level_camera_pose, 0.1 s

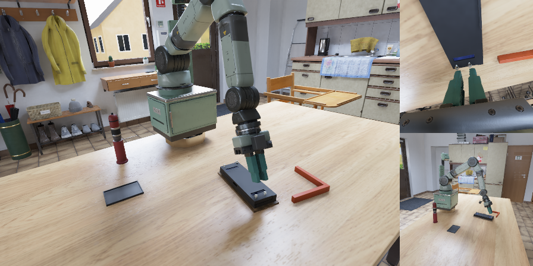R 144 352 526, 15 90 -40, 93 0 36, 14. Camera 1195, -2 37 93, 100 6 0
R536588382515590460593500536014

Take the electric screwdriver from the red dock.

R527580382513591461595500530014
